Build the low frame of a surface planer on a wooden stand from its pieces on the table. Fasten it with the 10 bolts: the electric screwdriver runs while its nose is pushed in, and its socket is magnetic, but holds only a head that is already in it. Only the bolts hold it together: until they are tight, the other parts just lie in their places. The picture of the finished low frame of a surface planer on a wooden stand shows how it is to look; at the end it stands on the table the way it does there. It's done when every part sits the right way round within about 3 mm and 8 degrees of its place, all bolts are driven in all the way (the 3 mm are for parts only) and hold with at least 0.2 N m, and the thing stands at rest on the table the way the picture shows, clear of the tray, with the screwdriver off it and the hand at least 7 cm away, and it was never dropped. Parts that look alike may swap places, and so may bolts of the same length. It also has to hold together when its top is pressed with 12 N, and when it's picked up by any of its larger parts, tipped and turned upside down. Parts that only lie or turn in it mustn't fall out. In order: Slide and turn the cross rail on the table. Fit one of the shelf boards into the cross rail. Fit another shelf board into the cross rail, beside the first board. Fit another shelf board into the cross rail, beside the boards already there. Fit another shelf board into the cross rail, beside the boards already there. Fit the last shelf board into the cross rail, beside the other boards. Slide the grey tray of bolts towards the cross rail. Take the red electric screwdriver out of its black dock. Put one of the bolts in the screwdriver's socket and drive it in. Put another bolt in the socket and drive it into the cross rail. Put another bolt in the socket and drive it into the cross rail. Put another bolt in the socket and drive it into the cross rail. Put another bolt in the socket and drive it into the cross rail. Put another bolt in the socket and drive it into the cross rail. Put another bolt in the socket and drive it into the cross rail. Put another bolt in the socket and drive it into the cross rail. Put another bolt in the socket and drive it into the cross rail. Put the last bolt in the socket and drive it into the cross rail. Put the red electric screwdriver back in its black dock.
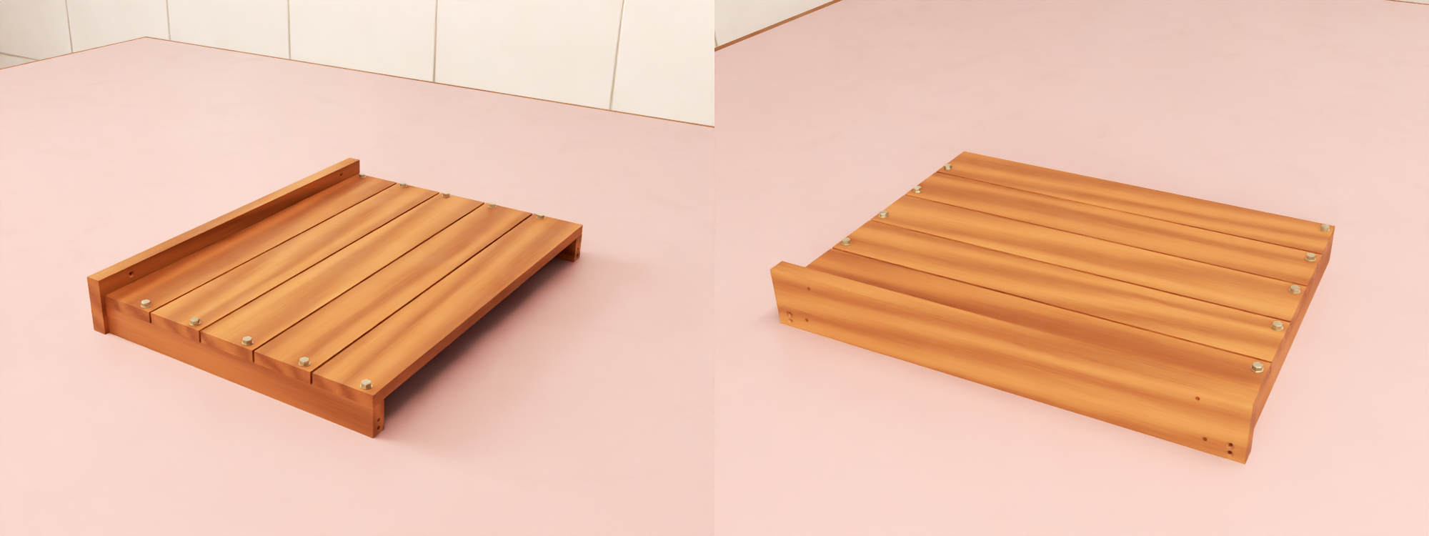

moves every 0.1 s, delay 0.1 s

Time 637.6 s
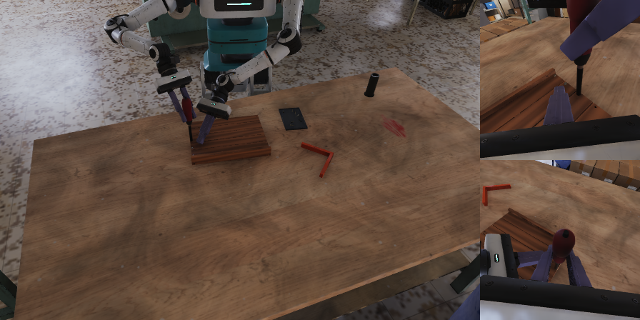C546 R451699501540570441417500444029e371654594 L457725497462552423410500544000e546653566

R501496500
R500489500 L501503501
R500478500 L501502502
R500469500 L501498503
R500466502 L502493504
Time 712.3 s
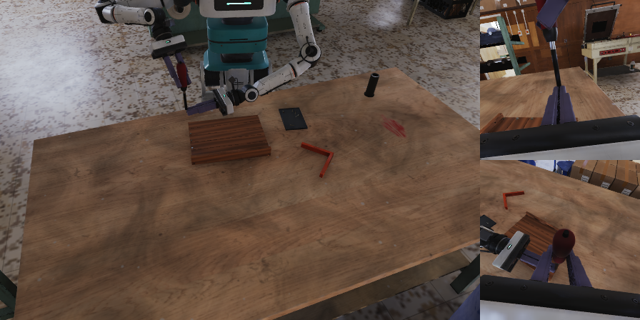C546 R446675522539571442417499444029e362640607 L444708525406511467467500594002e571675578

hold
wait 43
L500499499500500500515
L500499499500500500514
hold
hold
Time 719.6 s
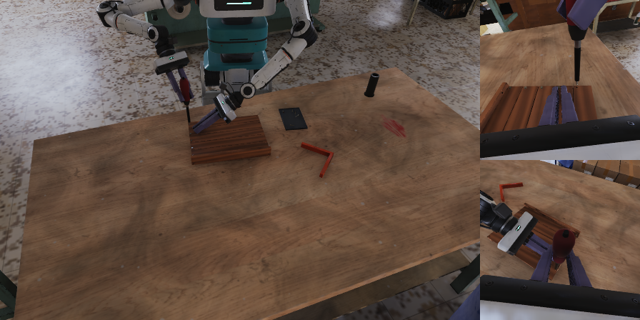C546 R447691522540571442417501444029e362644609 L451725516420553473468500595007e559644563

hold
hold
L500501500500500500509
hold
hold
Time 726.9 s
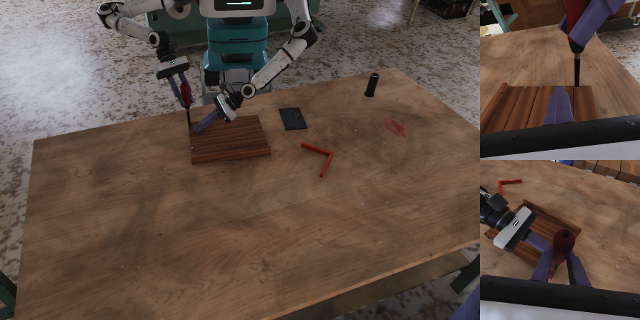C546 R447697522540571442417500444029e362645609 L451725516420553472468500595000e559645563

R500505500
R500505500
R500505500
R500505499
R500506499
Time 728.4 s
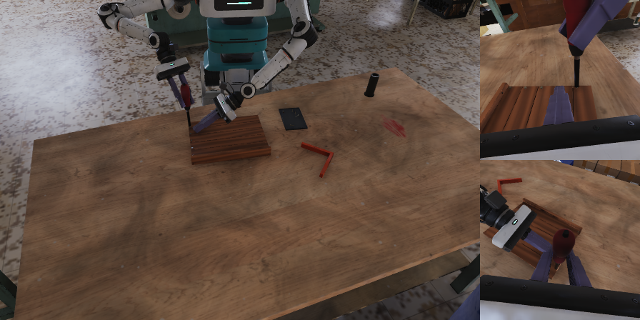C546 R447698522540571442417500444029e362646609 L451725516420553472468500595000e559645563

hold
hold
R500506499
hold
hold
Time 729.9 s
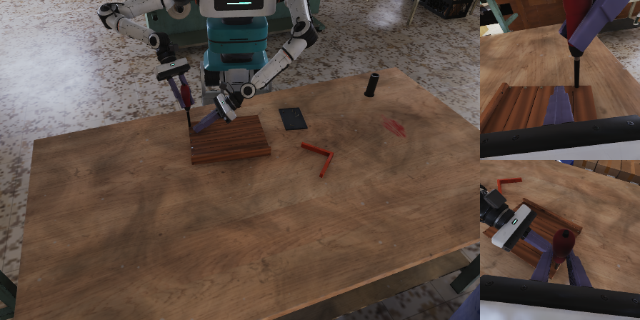C546 R447698522540571442417500444029e362646609 L451725516420553472468500595000e559645563

R500506500
hold
hold
hold
hold
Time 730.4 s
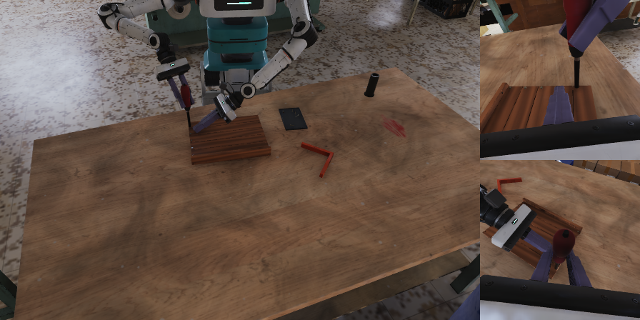C546 R447698522540571442417500444029e362646609 L451725516420553472468500595000e559645563

R500506499
hold
R500506500
hold
hold
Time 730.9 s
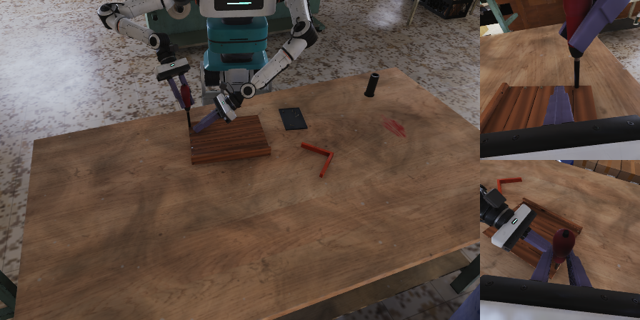C546 R447699522540571442417500444029e362646609 L451725516420553472468500595000e559645563

R500506499
hold
R500506500
R500506500
hold
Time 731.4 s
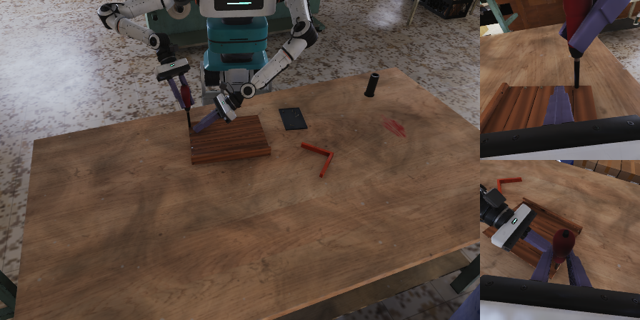C546 R447699522540571442417500444029e362646609 L451725516420553472468500595000e559645563

R500507499
hold
hold
R500506500
hold
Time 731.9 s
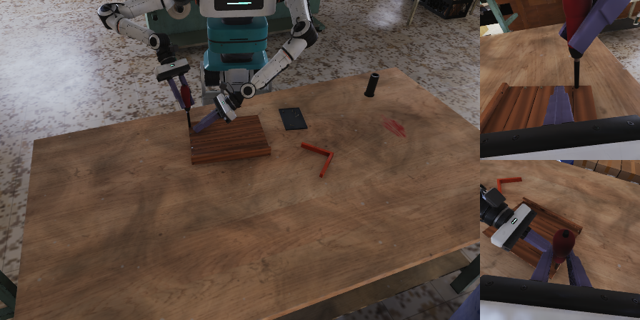C546 R447699522540571442417500444029e362646609 L451725516420553472468500595000e559645563

hold
hold
hold
hold
R500507499
hold
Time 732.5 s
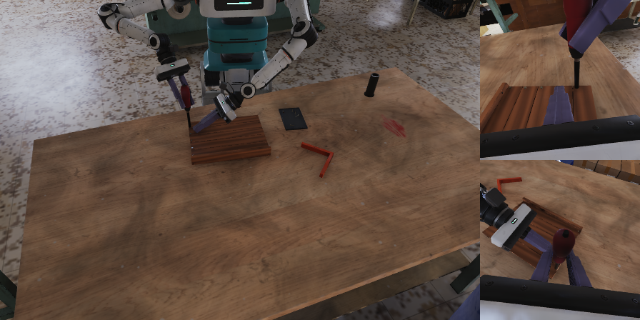C546 R447699522540571442417500444029e362646609 L451725516420553472468500595000e559645563

hold
hold
hold
hold
Re501511503
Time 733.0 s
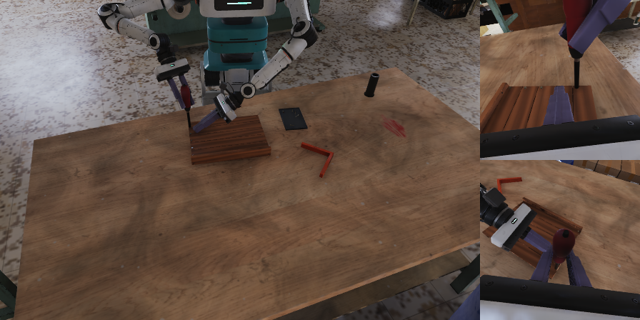C546 R447699522540571442417500444029e362646609 L451725516420553472468500595000e559645563

hold
hold
hold
hold
hold
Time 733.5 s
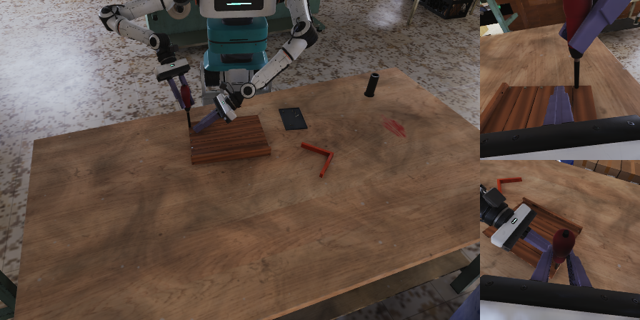C546 R447699522540571442417500444029e362648610 L451725516420553472468500595000e559645563

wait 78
R499506499
R499504499
R499501499500500500500
R500497500
R500494500
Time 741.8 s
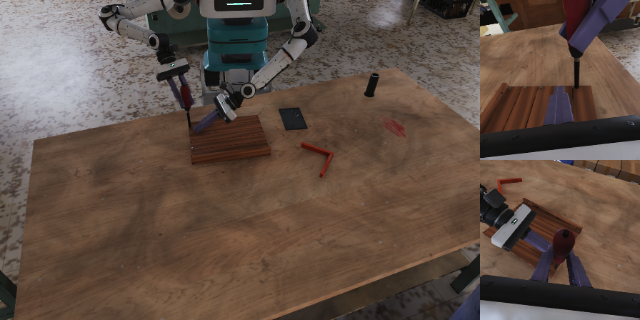C546 R447698522540571442417501444029e362648610 L451725516420553472468500595000e559645563

R501491500
R501488500 L501499501
R500492500 L502496502
R500496500 L503490501
L506485501500500500509
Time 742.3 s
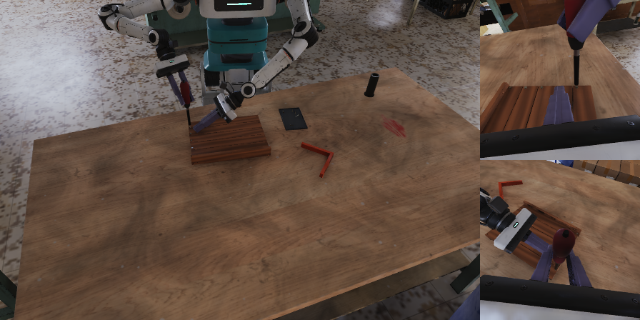C546 R447695522540571442417500444029e362647609 L451724517420553472467500595000e560645563

L510482502500499498500
L514479504499498496500
L523477504498497493500
L532476503497496490500e528474504
R500496500 L539477504497495488500
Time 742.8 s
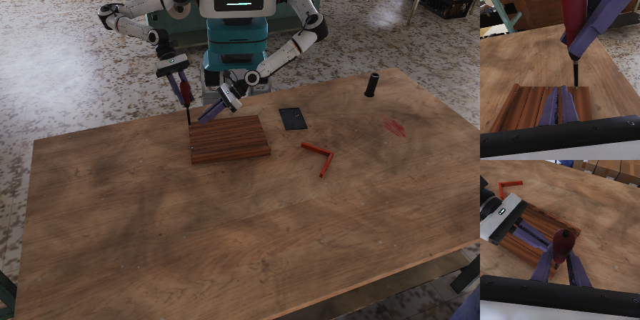C546 R447694522540571442417501444029e362647609 L459714518424557469465504593008e571637563

R500492501 L543479505497495486500e521459507
R501483501 L545482505498495484500
R503473501 L546487505500496483500
R509469503500498500500 L548491506501497482500
R517470505500496500500 L551494508502497482500e507462512
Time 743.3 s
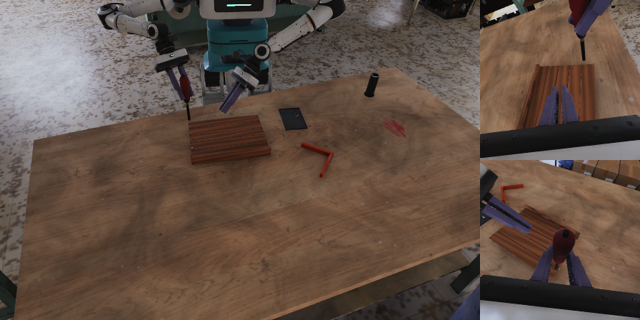C546 R447687523540571442417500444029e362646608 L482703520445573459459519589008e582616568

R529477507500494500500 L553497509504498482500e516479512
R541486510499492500500 L553501510505499483500
R548492512499491500500 L553505512507501483500
R549493514500490499500 L553506512508502484500e517497511
R549494515500489499500 L552508511510502485500e520507509
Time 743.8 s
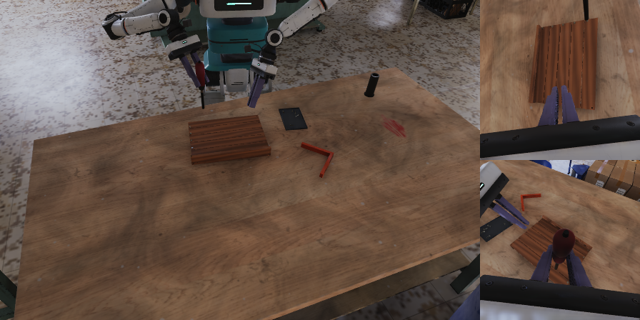C546 R465677527546571447425500434029e370653594 L511701525473589464465526590008e589603575

R549495515500489499500 L550511510511503486500
R549495515500489500500 L548515510512505488500
R549494515500489500500 L547520511512505489500e514517504
R550493515500489499500 L545524511512505491500
R550493515500489499500 L542527511512506492500
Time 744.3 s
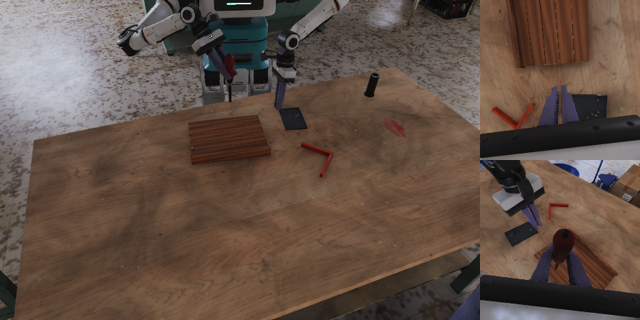C546 R493674535557571458440500420029e389660575 L538708530494598483478515596008e599608579

R546494514499490500500 L535527509510505494500e509524501
R540496514499492499500 L526526507507504496500
R530496511500494499500 L517524505504502497500
R518495506500496499500 L507520503502501498500
R508497503500497500500 L502515501
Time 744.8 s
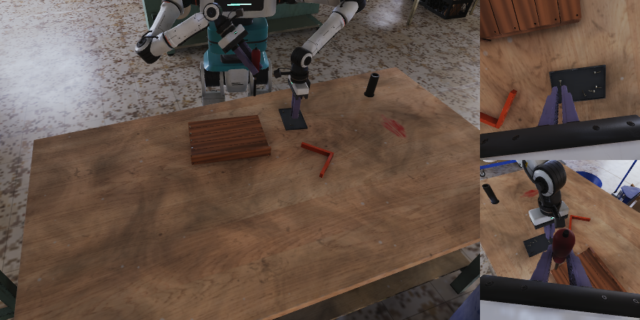C546 R517671542563571468455500411029e409661564 L556723535503600500487500599008e603619579

L501510500
L501505500
R500499500
hold
hold
hold
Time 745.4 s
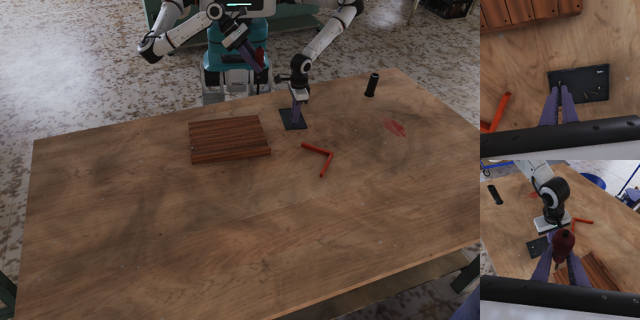C546 R519670542564571470457500410029e411660563 L556727535503600501487500599008e602622578

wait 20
L500501500
L500502500
L500504500
L500507500
L500509500
L500509500
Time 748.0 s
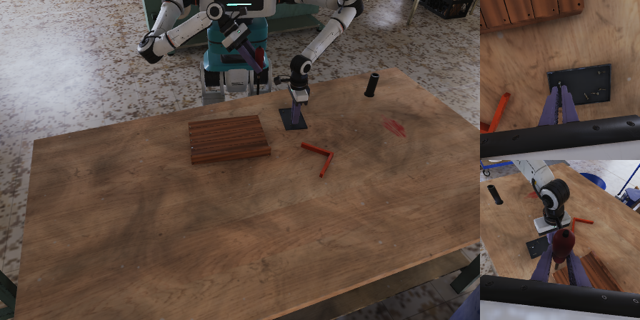C546 R519670542564571470457500410029e411660563 L556729535504600501487500599008e602623577

L500508500
L501507500
L501505500e503508502
L500503500
L500501501e504507502
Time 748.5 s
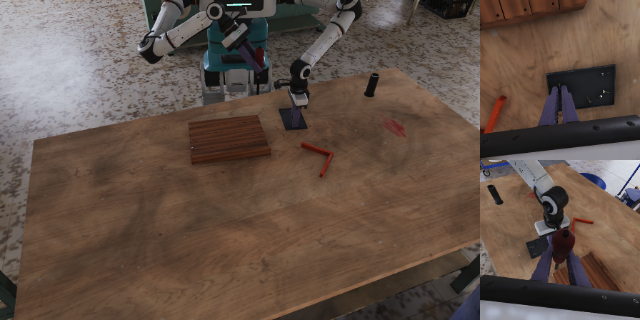C546 R519671542564571470457500410029e411661562 L556734535503600501487500599008e602626577

Re500501503 L500501501
hold
L500501500
L500501500500500500492
hold
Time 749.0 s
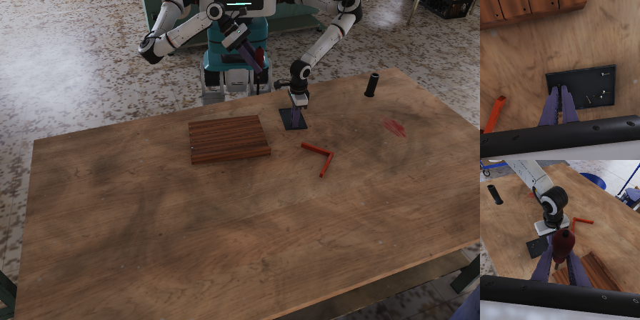C546 R519671542564571470457500410029e411661563 L556734535503600501487500599008e603628578

hold
hold
hold
L500500501
L500498501
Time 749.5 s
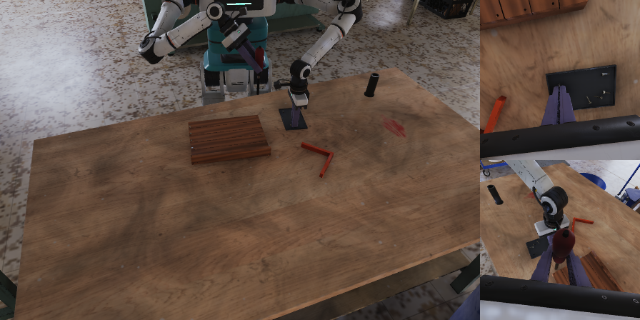C546 R519670542564571470457500410029e411661563 L556734535503600500487500599002e603628578

L500496500
L500494500
L500493500
L499494500
L499496500
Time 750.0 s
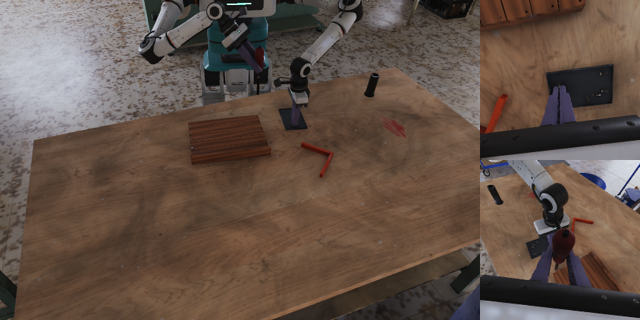C546 R519670542564571470457500410029e411661563 L556731535503600500487500599002e603627578

L500497501
hold
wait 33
L500499500500500500509
L499496499
L498491499500500501500
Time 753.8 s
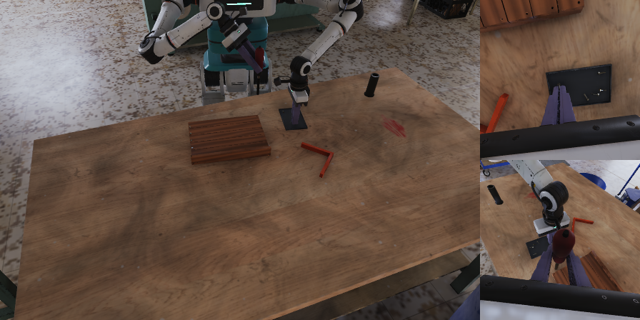C546 R519670542564571470457500410029e411661563 L556730535503600500487500599002e604626579

L495486500499500504500
L492480501498499508500
L490474502497499511500e517490517
L487471503497499514500
L484471504496498516500
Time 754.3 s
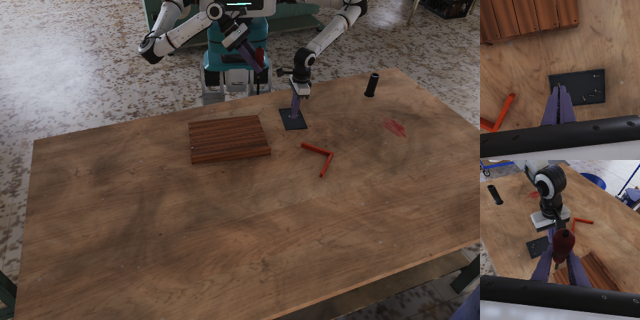C546 R519670542564571470457500410029e411661563 L553721535493600497486501599003e609623584

L483474504496498517500
L484478504496498517500
L484481503496499517500
L484484503496499517500
L484487503496498517500
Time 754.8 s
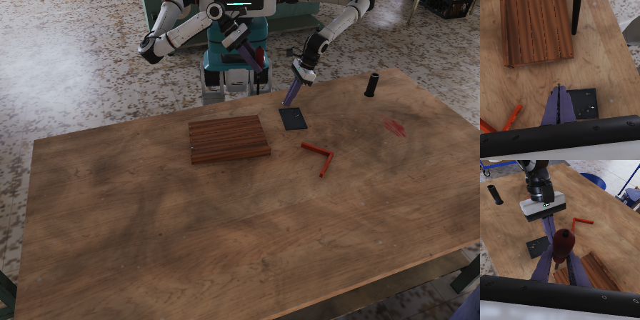C546 R519670542564571470457500410029e411661563 L544707537462592489482504598003e620624597

L484489503496498517500
L484491504496498517500
L484493504496498517500
L484494504496498518500
L485494504496498518500
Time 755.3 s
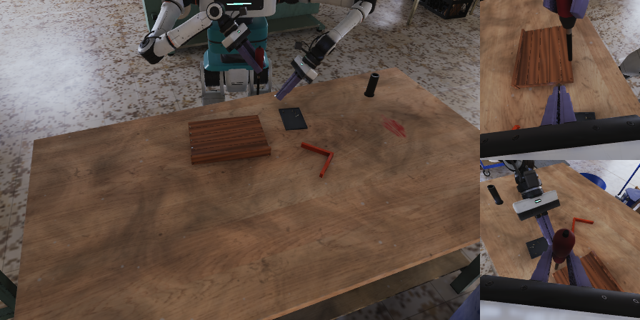C546 R519670542564571470457500410029e411661563 L535701540436574482477504597003e626631607

L485495504495498517500
L485497504495499517500
L486500504496499517500
L487505503496498517500
L487509503495498517500
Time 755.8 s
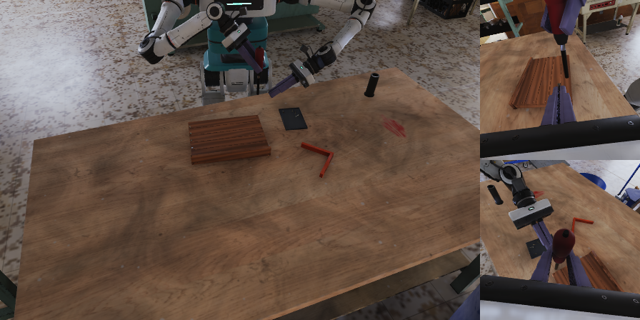C546 R519670542564571470457500410029e411661563 L527699542416548475473503596003e628641614

L486511504495498517500
L486513504496498516500
L486513502496498514500
L487511501497498511500e489527501
L489508500498499507500
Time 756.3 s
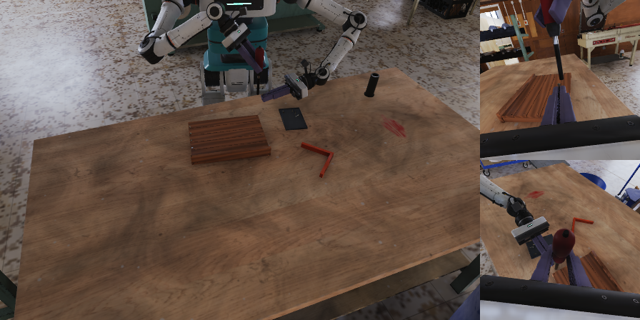C546 R519670542564571470457500410029e411661563 L520705543407518469468501595003e624660618

L491505499499499504500
L493503499
L496501499
hold
hold
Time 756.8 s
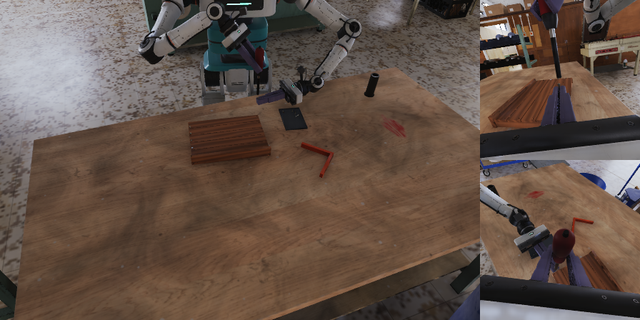C546 R519670542564571470457500410029e411661563 L515708543406510467467500594003e620666617

hold
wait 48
R500501500
R500502499
R500504498
R500505498
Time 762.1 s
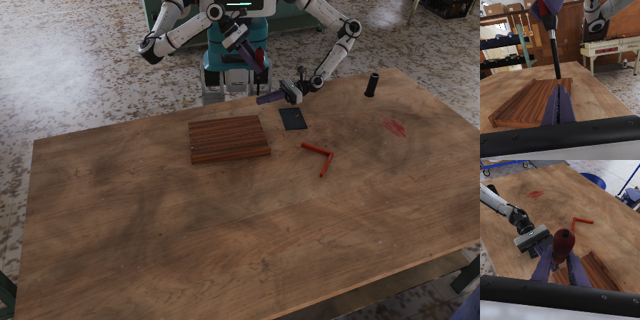C546 R519671542564571470457500410029e411661563 L515708543406511467467500594003e620666617

R499506499
R499505500
R499502500
R500501499
R500502499
